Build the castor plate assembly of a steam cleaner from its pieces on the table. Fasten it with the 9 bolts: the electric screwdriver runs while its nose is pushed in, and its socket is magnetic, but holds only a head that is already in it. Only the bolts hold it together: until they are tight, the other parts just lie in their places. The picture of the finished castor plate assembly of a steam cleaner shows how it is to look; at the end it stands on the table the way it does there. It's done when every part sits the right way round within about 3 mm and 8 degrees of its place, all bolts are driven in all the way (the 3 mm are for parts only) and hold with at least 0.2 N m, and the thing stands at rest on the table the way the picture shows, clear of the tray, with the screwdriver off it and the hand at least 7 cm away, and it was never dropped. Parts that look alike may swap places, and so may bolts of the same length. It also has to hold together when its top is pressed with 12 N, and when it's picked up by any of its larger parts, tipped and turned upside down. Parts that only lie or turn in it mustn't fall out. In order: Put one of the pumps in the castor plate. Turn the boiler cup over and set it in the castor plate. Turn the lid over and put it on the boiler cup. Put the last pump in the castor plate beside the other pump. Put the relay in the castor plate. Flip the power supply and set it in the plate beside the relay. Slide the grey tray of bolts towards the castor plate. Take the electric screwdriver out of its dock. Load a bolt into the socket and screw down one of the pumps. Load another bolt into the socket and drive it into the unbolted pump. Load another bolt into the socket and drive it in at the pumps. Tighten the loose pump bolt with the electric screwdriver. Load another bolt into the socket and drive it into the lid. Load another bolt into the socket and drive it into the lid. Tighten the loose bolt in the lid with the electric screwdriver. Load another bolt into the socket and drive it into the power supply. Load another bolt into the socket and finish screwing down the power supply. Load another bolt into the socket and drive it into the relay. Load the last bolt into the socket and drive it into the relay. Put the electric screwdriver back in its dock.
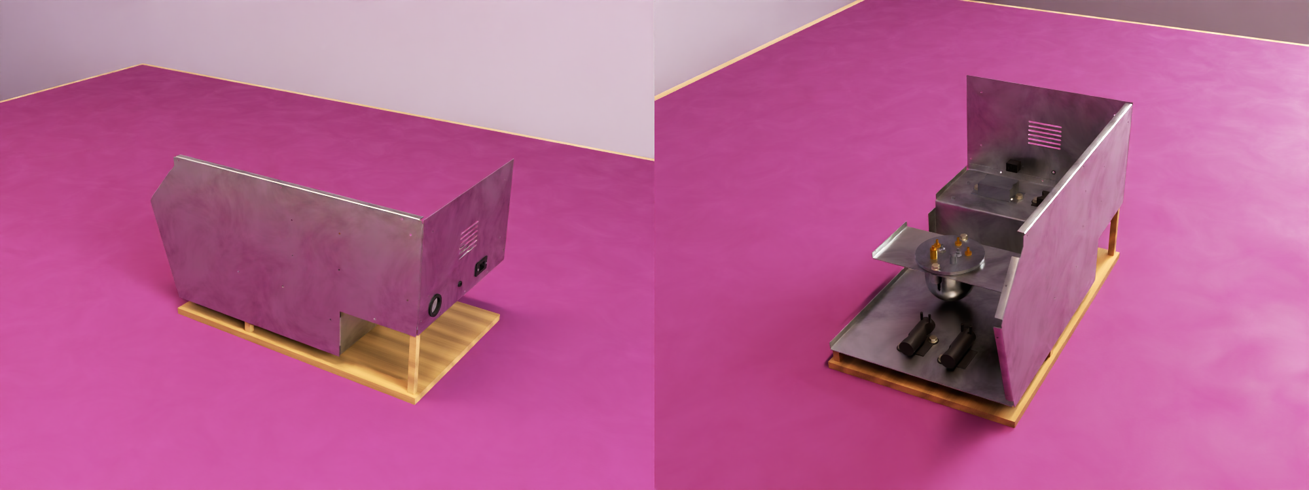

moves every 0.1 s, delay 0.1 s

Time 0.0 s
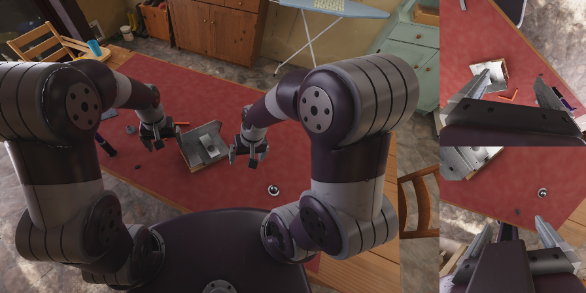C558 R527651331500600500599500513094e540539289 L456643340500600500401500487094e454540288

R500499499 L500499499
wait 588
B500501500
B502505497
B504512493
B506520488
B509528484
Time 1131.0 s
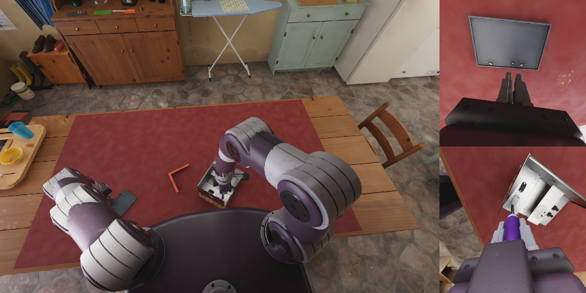C558 R508710325501600500483500599031e520586307 L357750325494600504438500421010e392635300

hold
hold
hold
hold
hold
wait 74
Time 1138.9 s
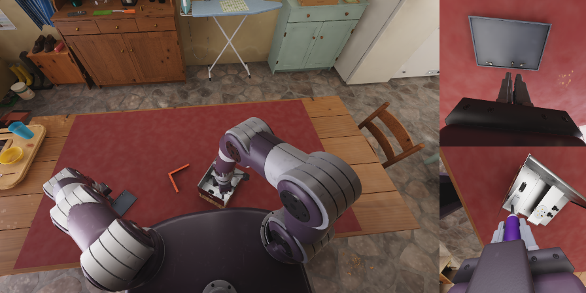C558 R508710325501600500483500599031e520586307 L357750325494600504438500421010e392635300

hold
hold
hold
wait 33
L503499498500500499505
L505501497499500498500
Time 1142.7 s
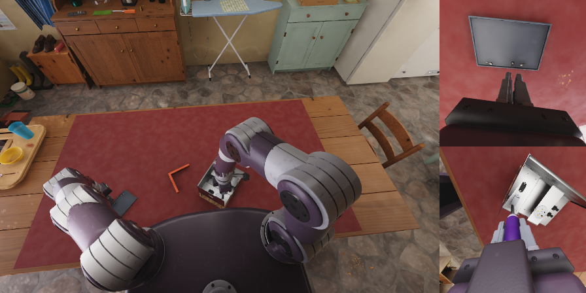C558 R508710325501600500483500599031e520586307 L357750324495600504438500421015e392635300

L509504494497499496497
L514507491495498494500
L516510490495498494500
L515510492496499495500
L511510495497499496500
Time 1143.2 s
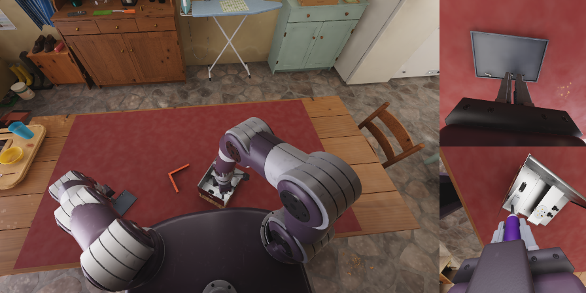C558 R508710325501600500483500599031e520586307 L363755321504600497440500420012e394640299

L506510497
L502508499
L501504499
L500501499
hold
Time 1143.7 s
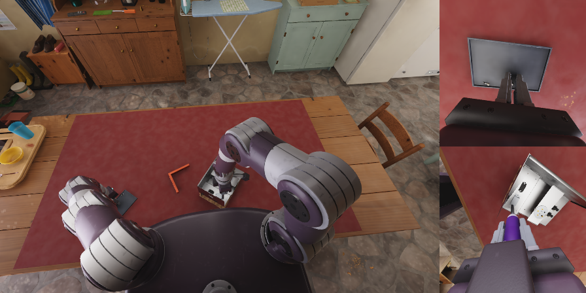C558 R508710325501600500483500599031e520586307 L365758320506600495441500419012e396646298

hold
L501498500500500500496
hold
hold
hold
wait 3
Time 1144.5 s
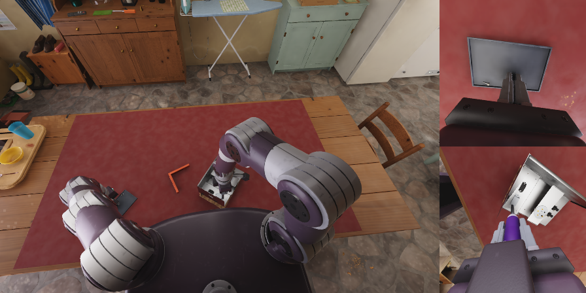C558 R508710325501600500483500599031e520586307 L364758321506600495441500419007e396646298

hold
hold
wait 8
L502499499
L503499499
L505499498
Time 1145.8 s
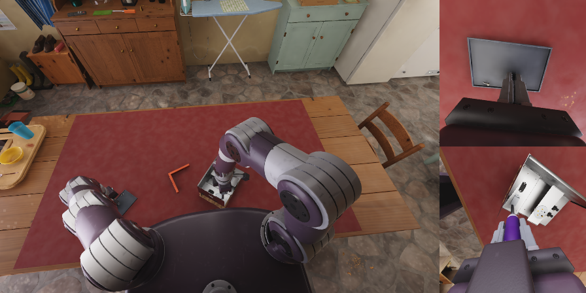C558 R508710325501600500483500599031e520586307 L365759320506600495441500419007e396646298

L506499498
L507499498
L508499498
L508499498
L508498498
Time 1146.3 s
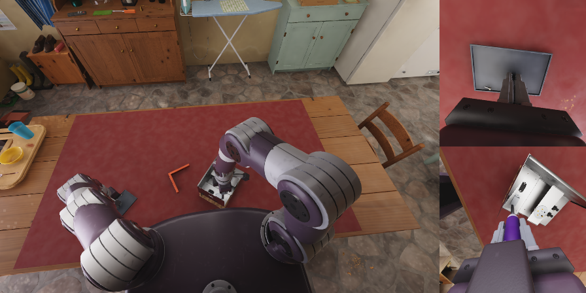C558 R508710325501600500483500599031e520587307 L368759320506600495441500419007e395643299

L508498498
L507499499
L506499499
L505498498
hold
